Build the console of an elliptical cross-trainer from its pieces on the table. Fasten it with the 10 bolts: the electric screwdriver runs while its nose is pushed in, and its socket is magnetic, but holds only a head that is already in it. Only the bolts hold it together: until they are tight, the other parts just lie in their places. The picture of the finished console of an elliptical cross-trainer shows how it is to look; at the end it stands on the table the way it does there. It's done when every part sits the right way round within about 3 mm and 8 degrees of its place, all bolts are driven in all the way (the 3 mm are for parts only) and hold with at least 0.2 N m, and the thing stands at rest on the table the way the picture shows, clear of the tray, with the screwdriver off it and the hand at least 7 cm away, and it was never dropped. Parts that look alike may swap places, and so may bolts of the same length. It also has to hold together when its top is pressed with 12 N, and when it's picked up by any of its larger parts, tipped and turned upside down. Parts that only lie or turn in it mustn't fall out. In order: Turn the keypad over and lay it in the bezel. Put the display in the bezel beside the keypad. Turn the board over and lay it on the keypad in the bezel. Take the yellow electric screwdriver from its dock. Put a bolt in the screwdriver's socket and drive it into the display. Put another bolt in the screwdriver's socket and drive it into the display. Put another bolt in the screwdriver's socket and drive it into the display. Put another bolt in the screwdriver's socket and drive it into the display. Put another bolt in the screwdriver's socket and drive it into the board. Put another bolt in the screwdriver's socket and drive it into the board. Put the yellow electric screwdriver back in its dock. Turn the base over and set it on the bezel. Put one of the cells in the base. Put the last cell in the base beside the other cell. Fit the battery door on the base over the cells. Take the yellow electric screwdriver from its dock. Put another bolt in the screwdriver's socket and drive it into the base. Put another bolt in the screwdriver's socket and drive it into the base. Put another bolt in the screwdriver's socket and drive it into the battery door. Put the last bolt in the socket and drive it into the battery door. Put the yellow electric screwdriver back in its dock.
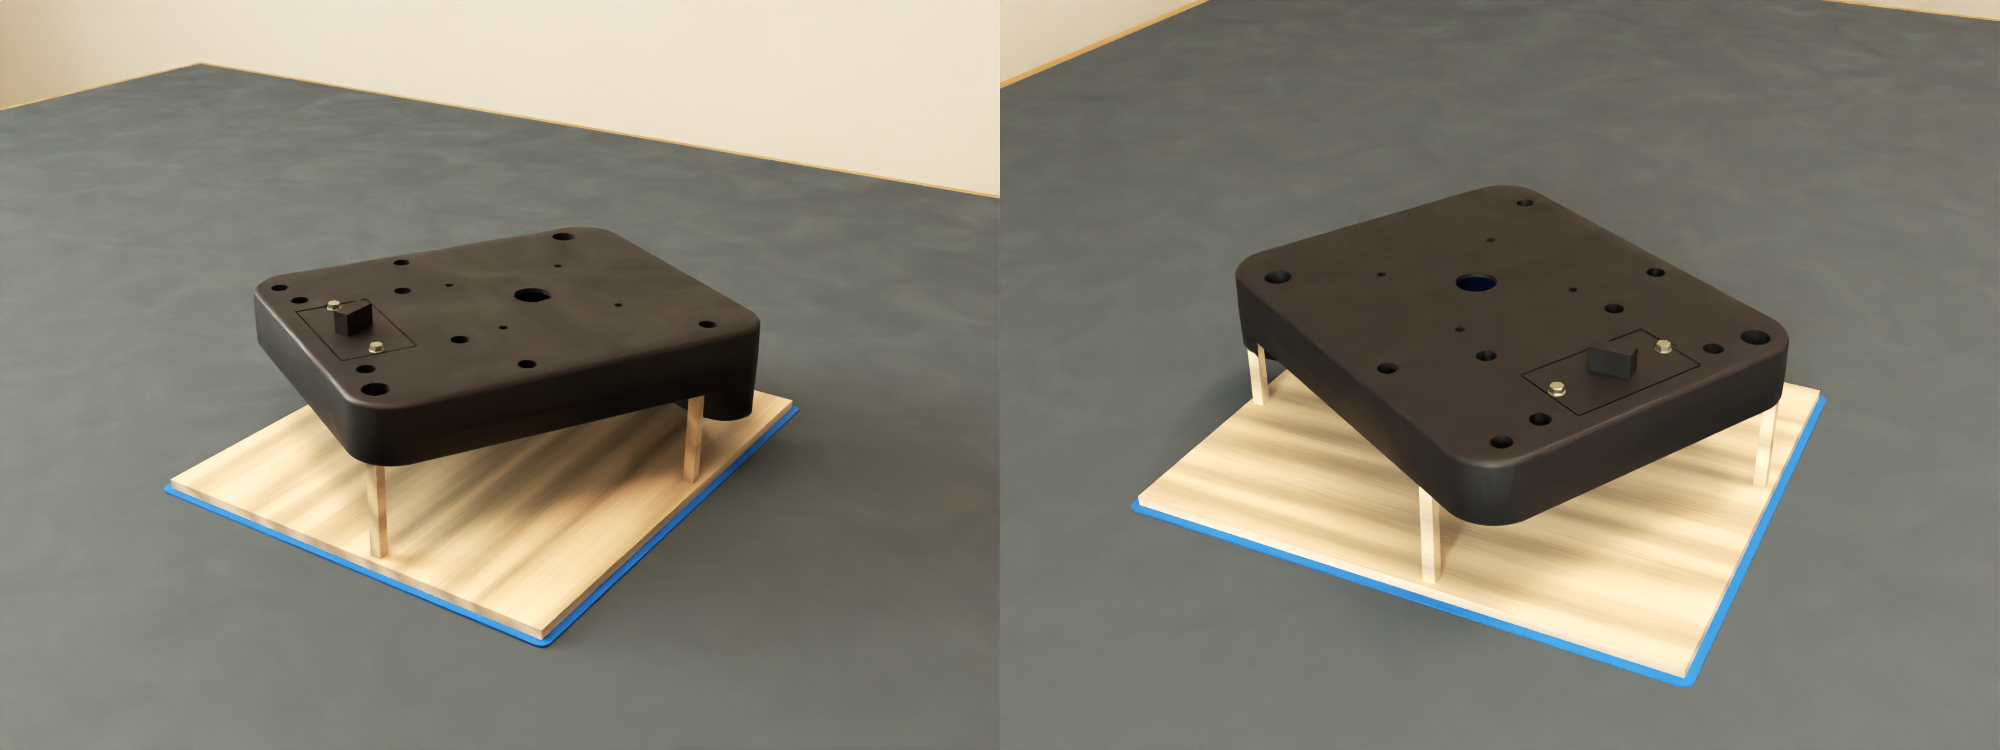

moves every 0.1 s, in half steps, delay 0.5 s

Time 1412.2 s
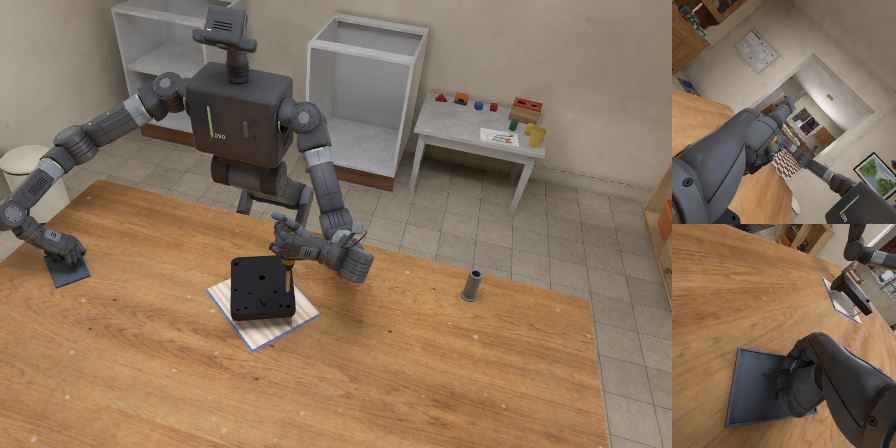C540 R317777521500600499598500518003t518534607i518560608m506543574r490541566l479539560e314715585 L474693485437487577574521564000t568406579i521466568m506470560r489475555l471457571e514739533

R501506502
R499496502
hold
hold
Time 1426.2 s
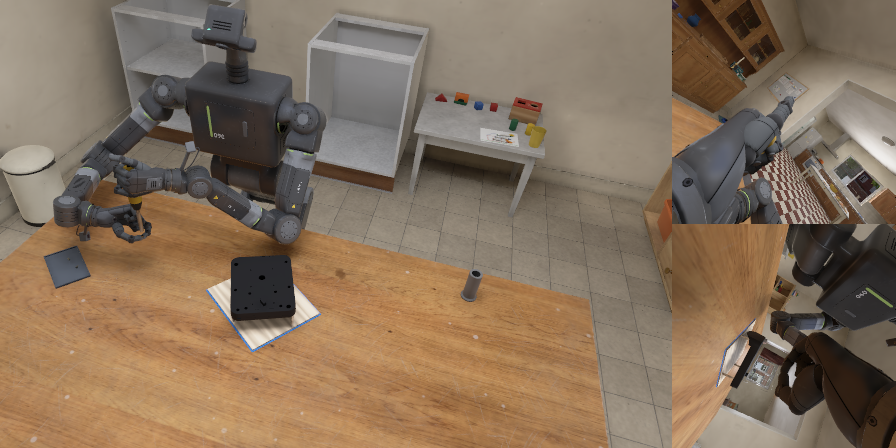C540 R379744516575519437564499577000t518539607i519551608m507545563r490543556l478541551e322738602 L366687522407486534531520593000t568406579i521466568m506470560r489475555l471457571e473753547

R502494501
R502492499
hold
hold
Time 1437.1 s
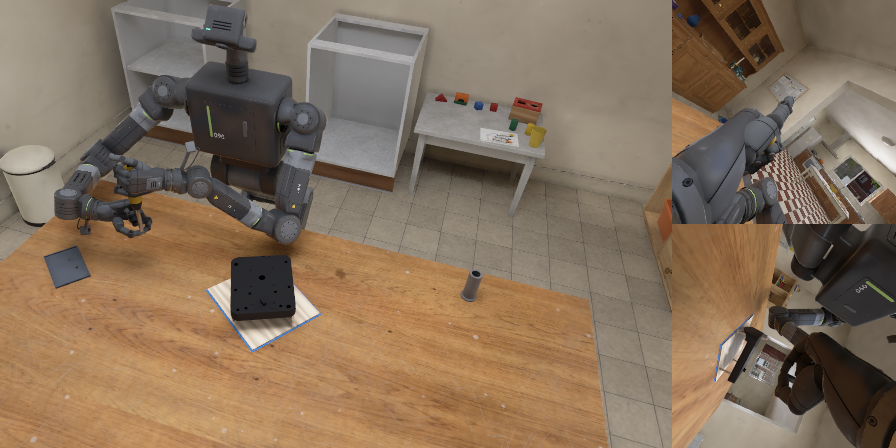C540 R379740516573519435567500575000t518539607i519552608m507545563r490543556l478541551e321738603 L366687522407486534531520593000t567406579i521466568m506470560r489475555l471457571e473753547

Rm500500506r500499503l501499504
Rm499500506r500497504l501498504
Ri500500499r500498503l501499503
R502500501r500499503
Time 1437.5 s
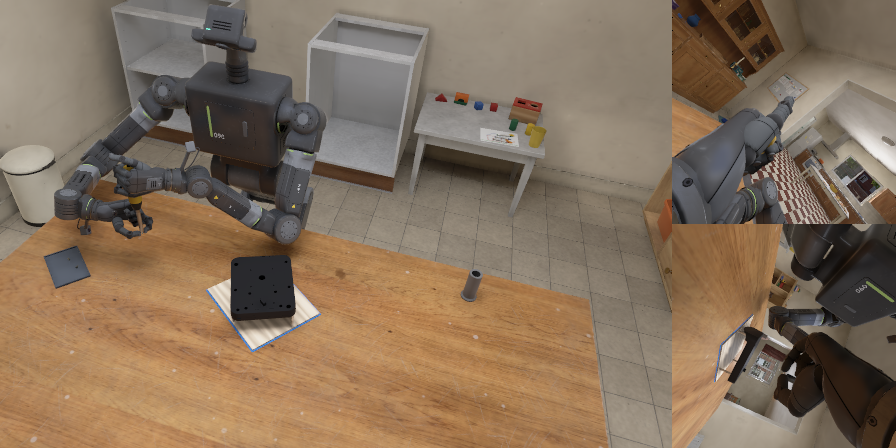C540 R379740516573519435567500575003t518534607i518559608m507544565r490542557l478541552e321738603 L366687522407486534531520593000t567406579i521466568m506470560r489475555l471457571e472753547

R499510504m500500501r500500502 L503488503
R495518510l500500501 L507476502
R479514523504502501500r500501502 L519464501501502498500
R467504530511506503500l500501501 L535460498502504493500e521478458
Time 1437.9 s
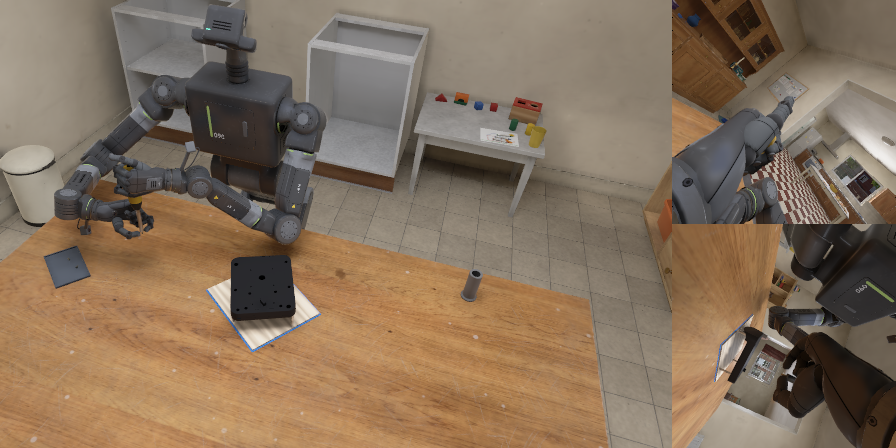C540 R379740516573519435567500575004t518534607i518561608m506543573r490539563l479538557e321738603 L366687522407486534531520593000t567406579i521466568m506470560r489475555l471457571e472753547

R477500521523516508500 L558462498504506491500e553468439
R500502500537524512500 L575468499505510488500
R516506485544530514500 L587480498505512488500
R519504478546532514500 L591486497504512491500
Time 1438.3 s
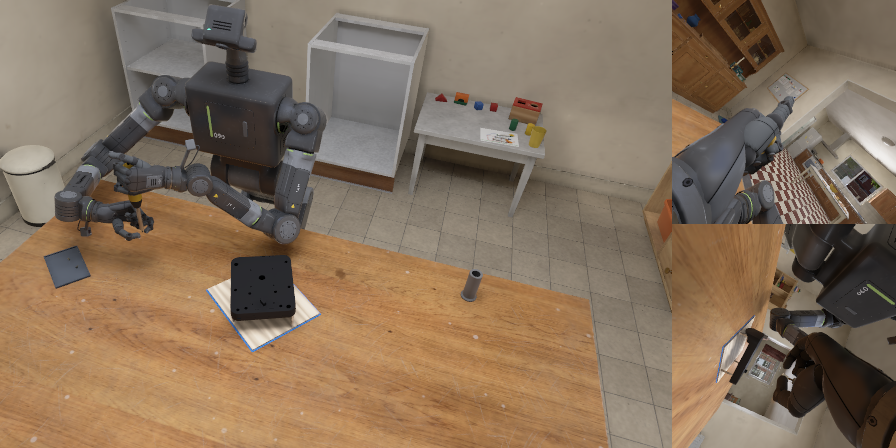C540 R377743518573520435567499574004t518534607i518561608m506543574r490540565l479538559e321738605 L367684522407486534531520593000t567406579i521466568m506470560r489475555l471457571e472752546

R517506479546532514500 L592496494502512493500
R517504479546532514500e483470476 L592502494501514496500
R519506478546532514500 L592510494499514496500
R521506477546532514500 L592514494499514498500e637456506
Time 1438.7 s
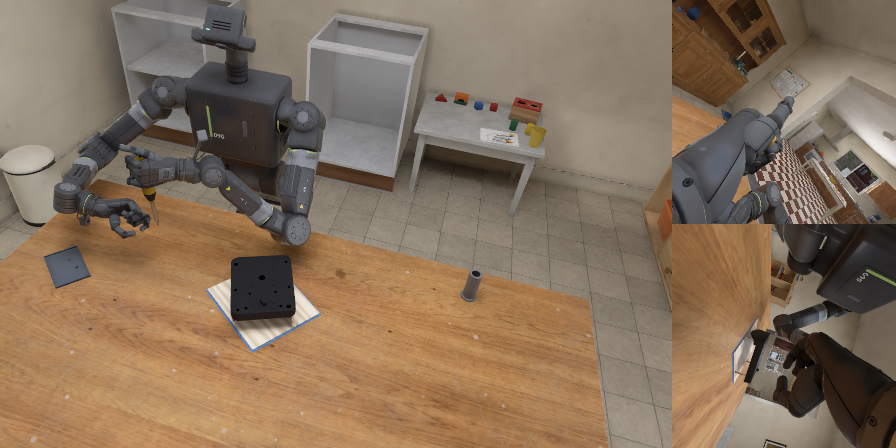C540 R375744519562539432577489563004t518534607i518561608m506543574r490541566l479539559e317734609 L379678522408491539537514592000t567406579i521466568m506470560r489475555l471457571e484746535

R520508475546530514500 L591520497498512501500
R518508476546530514500 L589526497497512503500
R518508476548532513500 L586534496497510505500
R518508476546532514500 L581536493497510505500
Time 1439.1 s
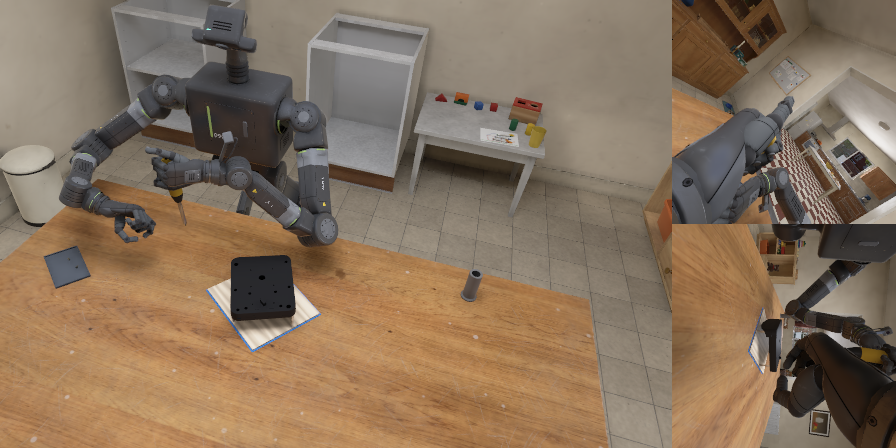C540 R377747514543564436589481541004t518534607i518561608m506543574r490541566l479539559e314729605 L397679521411493546545511589000t567406579i521466568m506470560r489475555l471457571e506741532

R517508474546532514500 L576540495496508507500
R517510472546532514500 L568544497494508508500
R514510475543530512500 L556548498494508508500
R514508477539526512500 L544548500
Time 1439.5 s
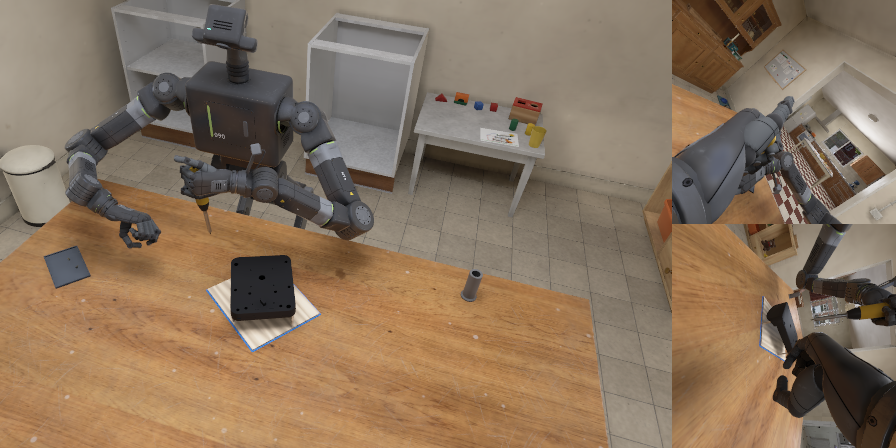C540 R380750510524585453597481515004t518534607i518561608m506543574r490541566l479539559e315725595 L414684520415492552551513585000t567406579i521466568m506470560r489475555l471457571e530733538

R511508480532522511500 L529546500497504503500
R510506485528520509500 L517544501
R505506490521516507500 L506534500
R504502493514510504500 L501524502
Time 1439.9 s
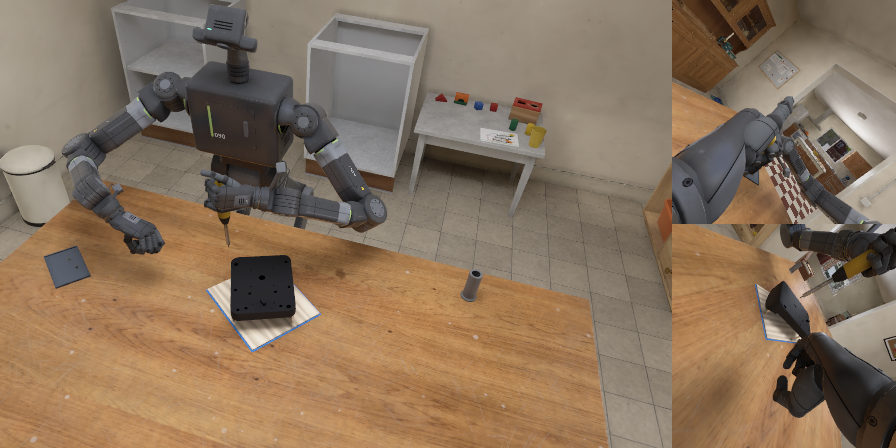C540 R383752506509597477599489490004t518534607i518561608m506543574r490541566l479539559e319722582 L427693519418489556554517582000t567406579i521466568m506470560r489475555l471457571e536740553

R501500498507504504500
R500498500502502501500
L499498504
hold
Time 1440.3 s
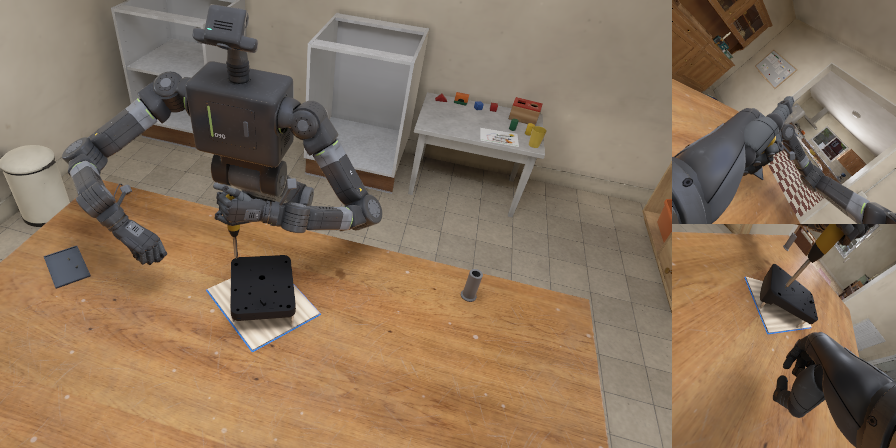C540 R384754503501600496597498475004t518534607i518561608m506543574r490541566l479539559e324719574 L432702518419488557555519582000t567406579i521466568m506470560r489475555l471457571e534746561

hold
hold
hold
hold
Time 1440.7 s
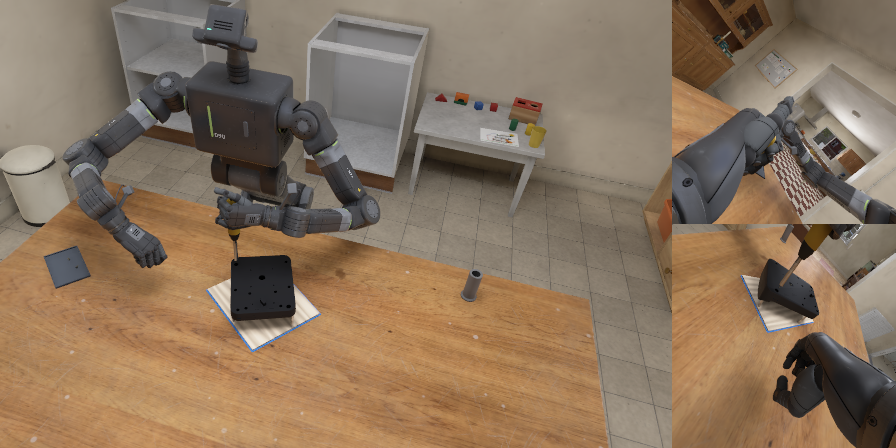C540 R384755503500600500596500473004t518534607i518561608m506543574r490541566l479539559e325719572 L432704518419488557555519581000t567406579i521466568m506470560r489475555l471457571e533747562

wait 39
L499498502
L499502502
L499504502
L499504504
L499502504
L497502505498500501500
L497504503
L499504502
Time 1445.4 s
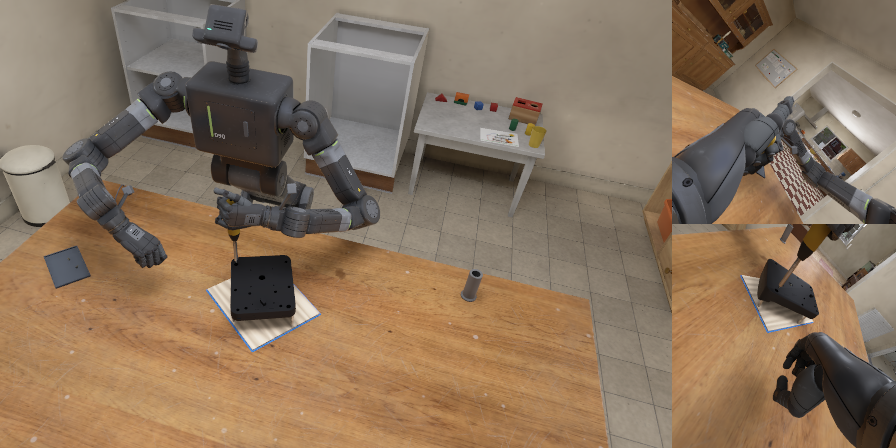C540 R384755503500600500596500473004t518534607i518561608m506543574r490541566l479539559e324719572 L431704519419489557555519581000t567406579i521466568m506470560r489475555l471457571e533748562

L501504502
L501504502
L501504502
L501504502
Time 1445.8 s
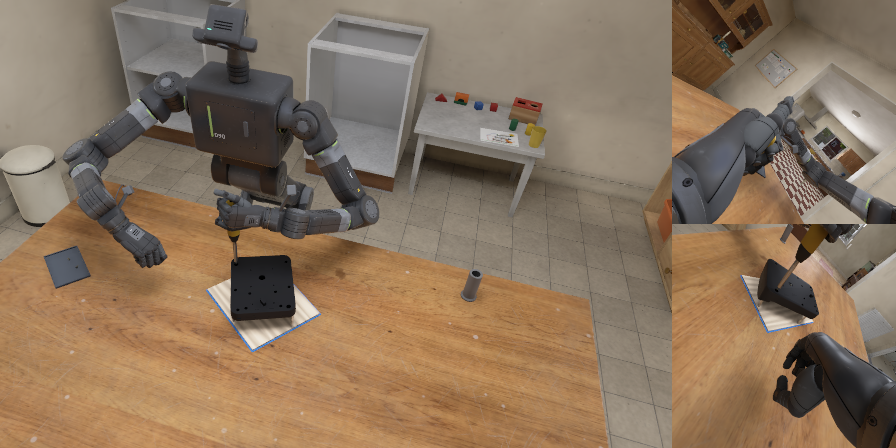C540 R384755503500600499596500473004t518534607i518561608m506543574r490541566l479539559e324719572 L431705519419488557555520581000t567406579i521466568m506470560r489475555l471457571e532749563

L501504502
L501504502
L501504502
L499504502
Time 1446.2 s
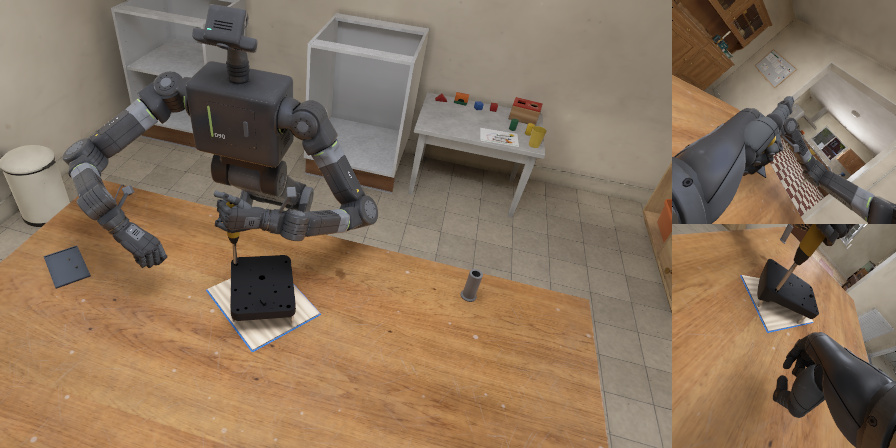C540 R384755503500600500596500473004t518534607i518561608m506543574r490541566l479539559e324719572 L431707519419488557555520581000t567406579i521466568m506470560r489474555l471457571e532749564

L499504502
L499496502
hold
hold
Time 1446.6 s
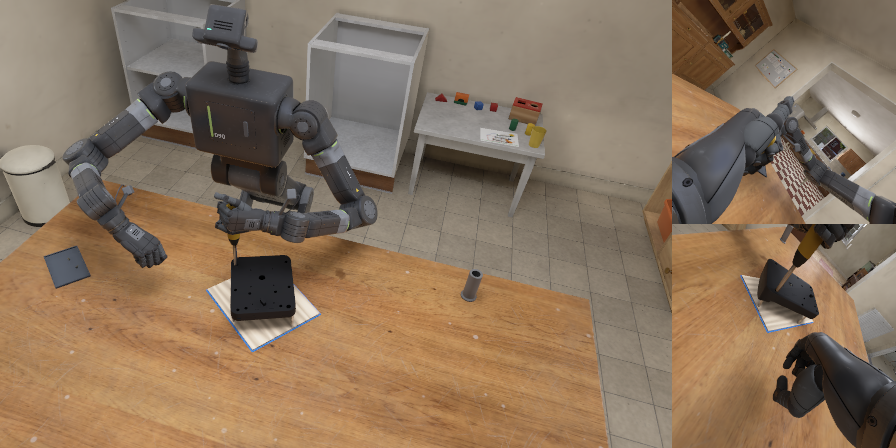C540 R384755503500600500596500473004t518534607i518561608m506543574r490541566l479539559e324719572 L431708519419488557555520581000t567406579i521466568m506470560r489475555l471457571e531750565

hold
hold
hold
hold
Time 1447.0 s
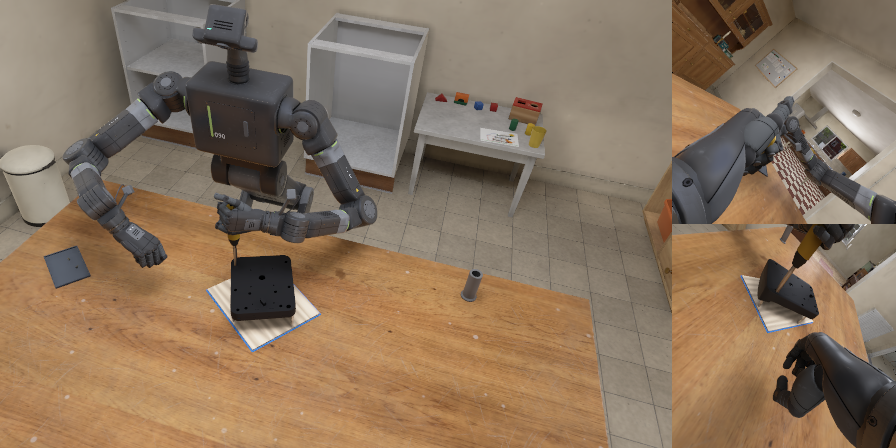C540 R384755503500600499596500473004t518534607i518561608m506543574r490541566l479539559e324719572 L431708519419489557555520581000t567406579i521466568m506470560r489474555l471457571e532750565

hold
hold
L499500502
hold
L501502502
L501496502
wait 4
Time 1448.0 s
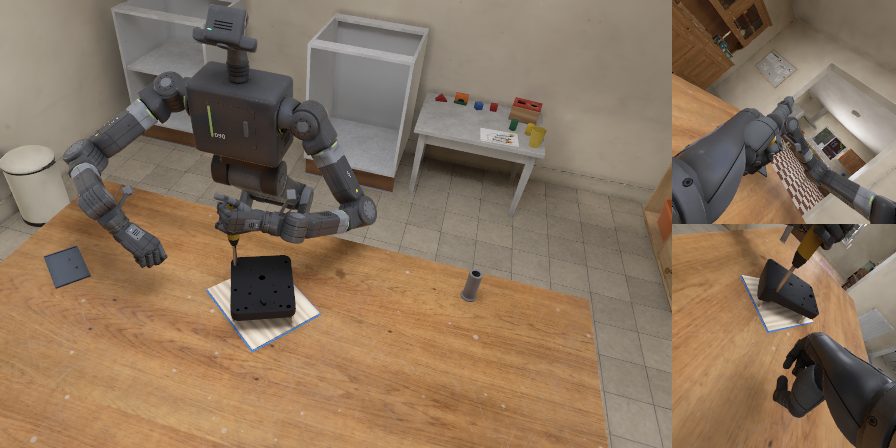C540 R384755503500600499596500473004t518534607i518561608m506543574r490541566l479539559e324719572 L431708519419488557555520581000t567406579i521466568m506470560r489474555l471457571e531750565

hold
hold
L499498502
L499500502
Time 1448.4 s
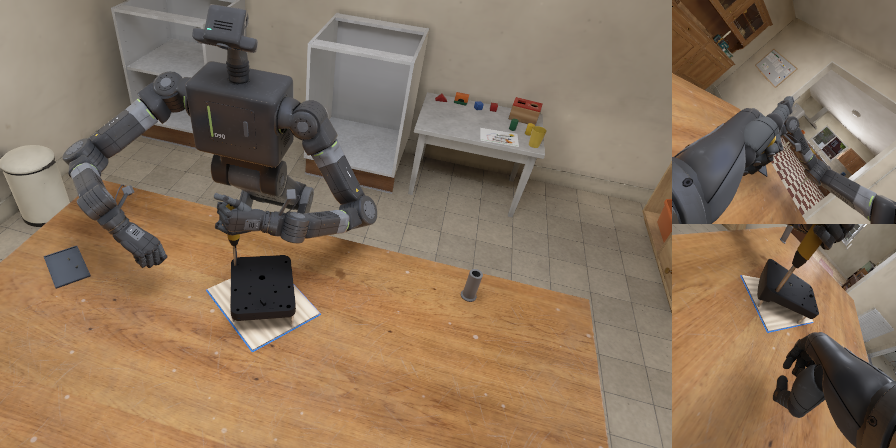C540 R384755503500600500596500473004t518534607i518561608m506543574r490541566l479539559e324719572 L431708519419488557555520581000t567406579i521466568m506470560r489474555l471457571e531750565

L501502502
L501496502
hold
hold
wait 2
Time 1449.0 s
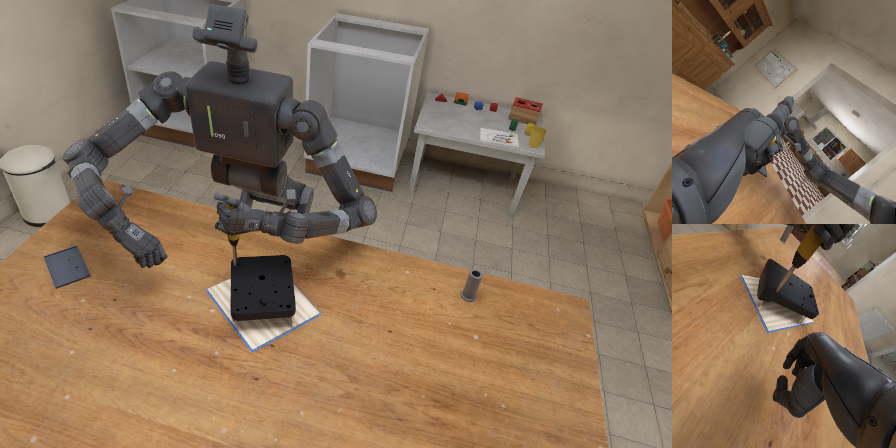C540 R384755503500600499596500473004t518534607i518561608m506543574r490541566l479539559e324719572 L431708519419488557555520581000t567406579i521466568m506470560r489474555l471457571e531750565

hold
hold
hold
L499500504
L499502504
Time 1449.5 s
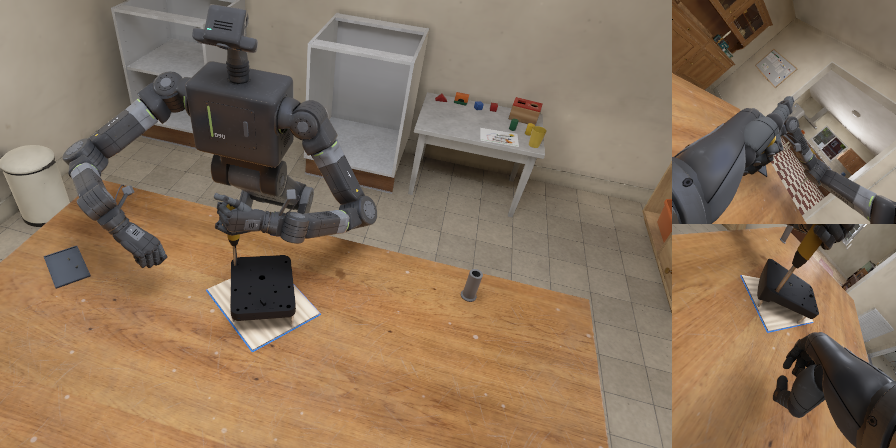C540 R384755503500600499596500473004t518534607i518561608m506543574r490541566l479539559e324719572 L431708519419488557555520581000t567406579i521466568m506470560r489474555l471457571e531750565

L499496502
L501496502
hold
hold
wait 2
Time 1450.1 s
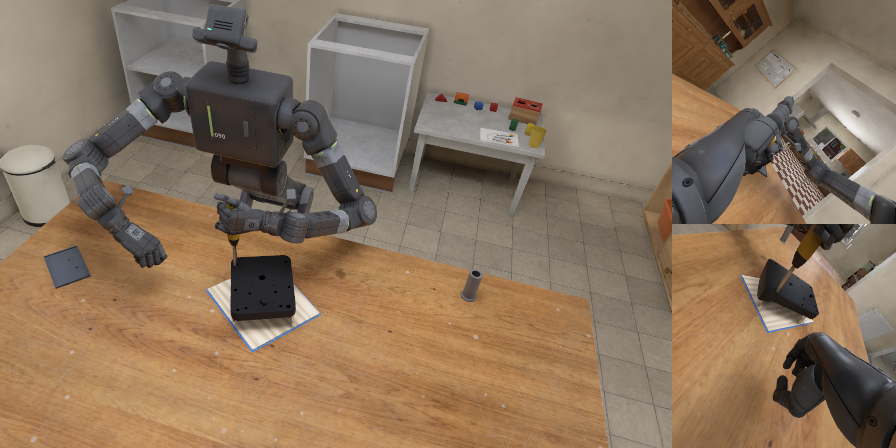C540 R384755503500600499596500473004t518534607i518561608m506543574r490541566l479539559e324719572 L431708519419489557555520581000t567406579i521466568m506470560r489474555l471457571e531750565

hold
hold
L499498502
L499500502
L499502502
L501496502
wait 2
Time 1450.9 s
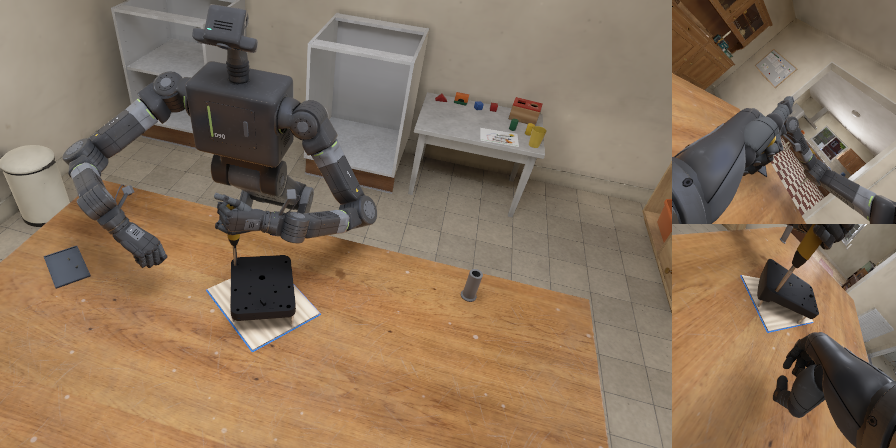C540 R384755503500600499596500473004t518534607i518561608m506543574r490541566l479539559e324719572 L431708519419488557555520581000t567406579i521466568m506470560r489474555l471457571e531750565

hold
hold
hold
hold
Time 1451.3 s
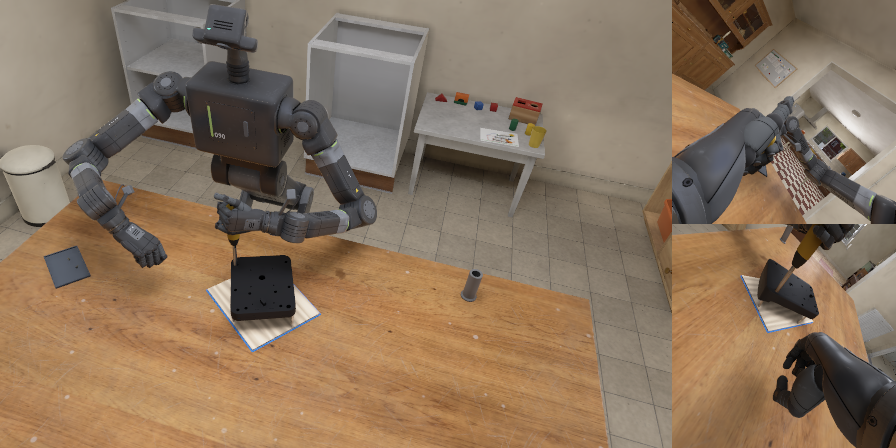C540 R384755503500600499596500473004t518534607i518561608m506543574r490541566l479539559e324719572 L431708519419489557555520581000t567406579i521466567m506470560r489474555l471457571e531750565

L499498502
hold
hold
hold
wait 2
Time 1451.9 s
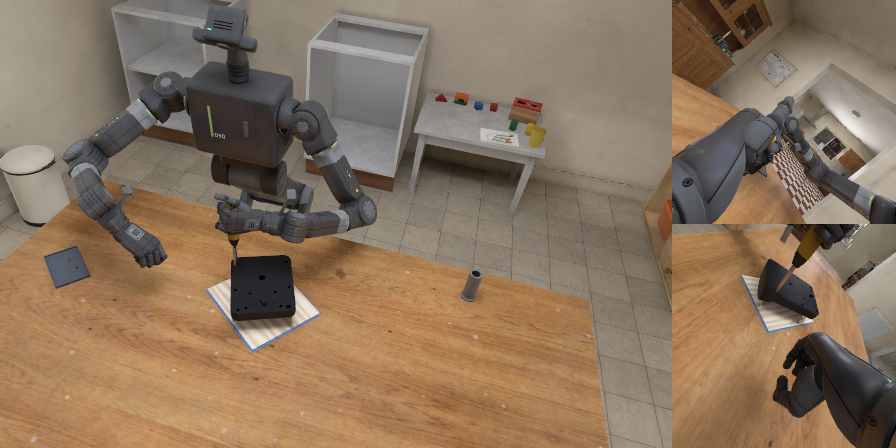C540 R384755503500600499596500473004t518534607i518561608m506543574r490541566l479539559e324719572 L431708519419488557555520581000t567406579i521466567m506470560r489474555l471457571e531750565

hold
hold
hold
hold
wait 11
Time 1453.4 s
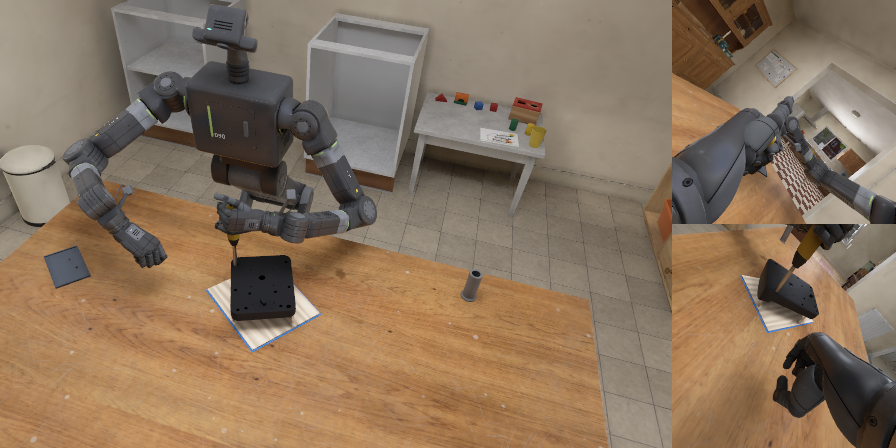C540 R384755503500600499596500473004t518534607i518561608m506543574r490541566l479539559e324719572 L431708519419488557555520581000t567406579i521466567m506470560r489474555l471457571e531750565

hold
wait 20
L501498504
L502498506
L501498504
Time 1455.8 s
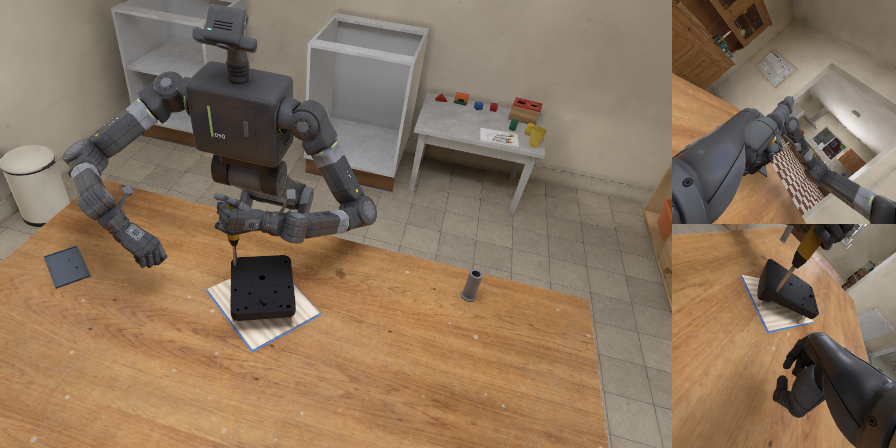C540 R384755503500600499596500473004t518534607i518561608m506543574r490541566l479539559e324719572 L431708519419488557555520581000t567406579i521466567m506470560r489474555l471457571e531750565

L502498501
hold
hold
hold
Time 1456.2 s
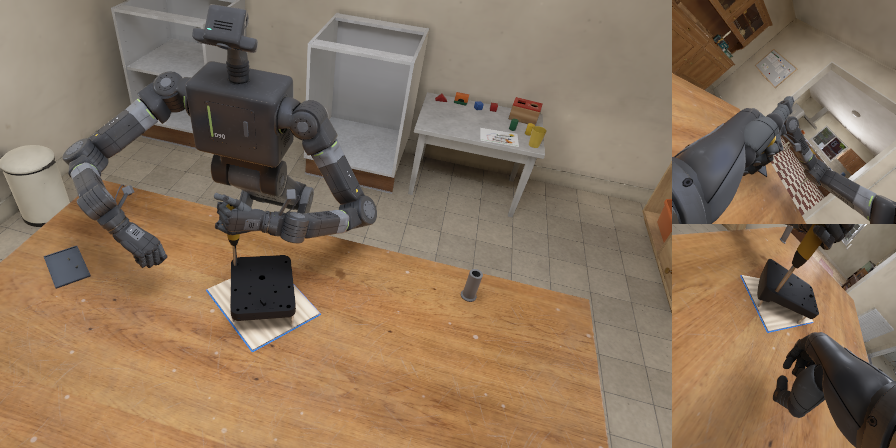C540 R384755503500600499596500473004t518534607i518561608m506543574r490541566l479539559e324719572 L431708519419488557555520581000t567406579i521466567m506470560r489474555l471457571e531750565

L499498504
hold
hold
hold
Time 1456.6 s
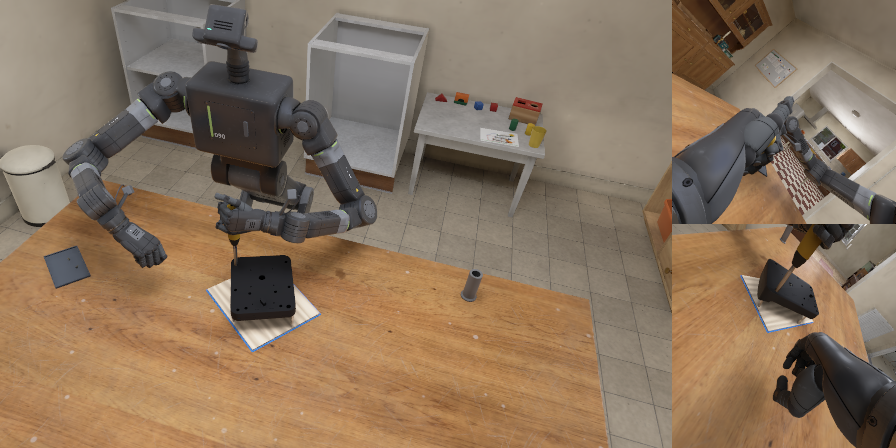C540 R384755503500600499596500473004t518534607i518561608m506543574r490541566l479539559e324719572 L432708519419488557555520581000t567406579i521466567m506470560r489474555l471457571e531750565

L501496502
L502496499
hold
L501498502
L497498505
hold
L499496502
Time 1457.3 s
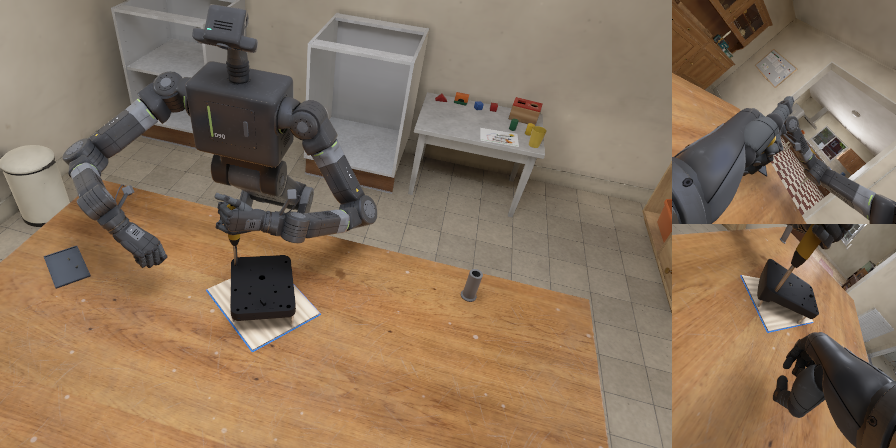C540 R384755503500600499596500473004t518534607i518561608m506543574r490541566l479539559e324719572 L432709519419488557555520581000t567406579i521466567m506470560r489474555l471457571e531750565

hold
hold
Le465526514
hold
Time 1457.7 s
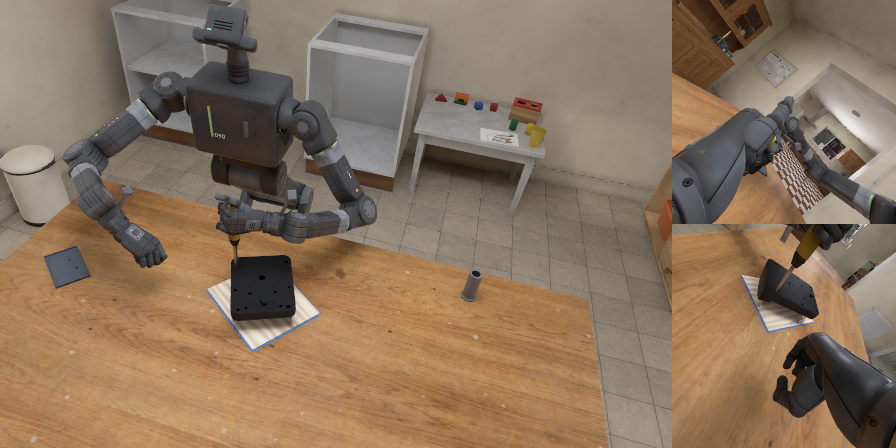C540 R384755503500600499596500473004t518534607i518561608m506543574r490541566l479539559e324719572 L432709519419488557555520581000t567406579i521466567m506470560r489474555l471457571e531750565

hold
hold
hold
hold
hold
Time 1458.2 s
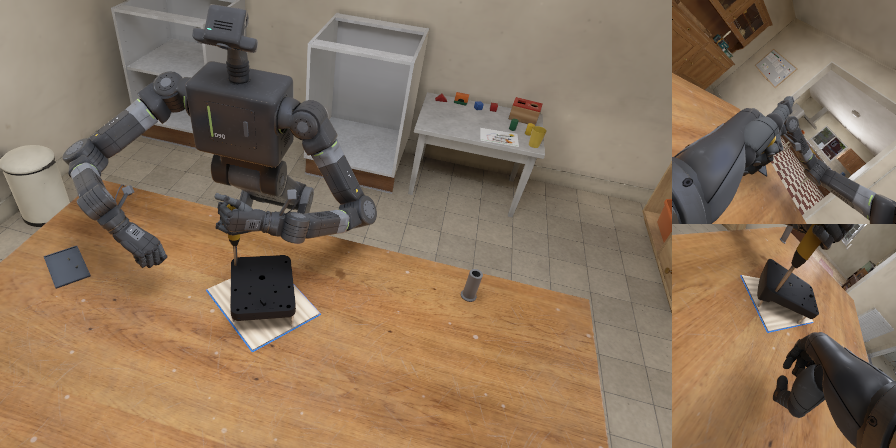C540 R384755503500600500596500473004t518534607i518561608m506543574r490541566l479539559e324719572 L432709519419488557555520581000t567406579i521466567m506470560r489474555l471457571e527754567

hold
hold
hold
hold
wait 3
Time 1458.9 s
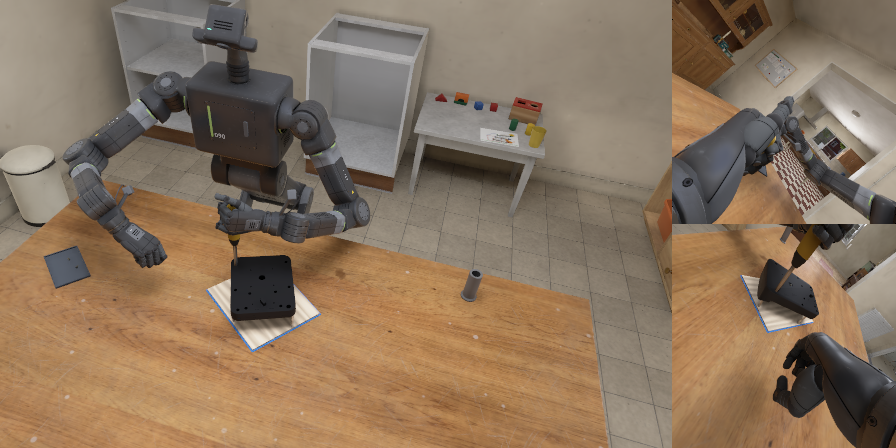C540 R384755503500600499596500473004t518534607i518561608m506543574r490541566l479539559e325719572 L432709519419488557555520581000t567406579i521466567m506470560r489474555l471457571e527754567

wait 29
L499498502
L499500502
L499502502
L501502504
L501496502
hold
hold
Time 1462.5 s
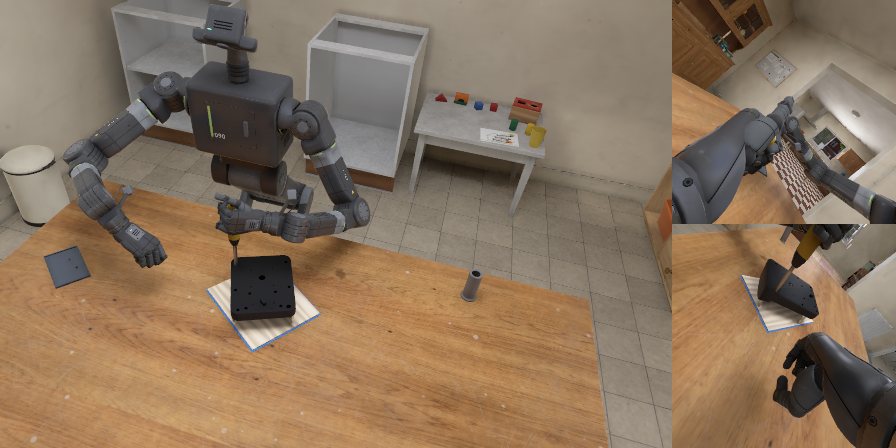C540 R384755503500600499596500473004t518534607i518561608m506543574r490541566l479539559e325719572 L431709519419488557555520581000t567406579i521466567m506470560r489474555l471457571e526754567

hold
hold
hold
hold
